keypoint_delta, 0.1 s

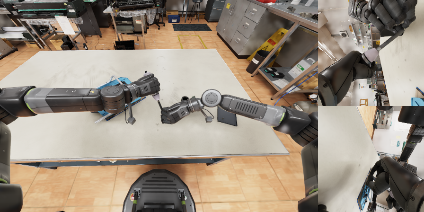R 19 442 279, -63 60 50, -62 0 -78, 0, tips 20 41 106, 19 53 108, 7 45 63, -10 43 56, -22 42 51. L -28 349 389, 8 50 86, -97 23 -5, 0, tips 36 -63 103, 20 -36 70, 5 -34 70, -9 -31 65, -22 -29 64. Base. Camera 1263, 0 80 60, 100 0 0

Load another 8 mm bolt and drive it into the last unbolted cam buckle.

R499497501500499501500499501t501520485i504480484m500500500r500500501l501500500 L503505496499500501499500501t498498499i502490484m500488489r499487488l499489484 B500500500
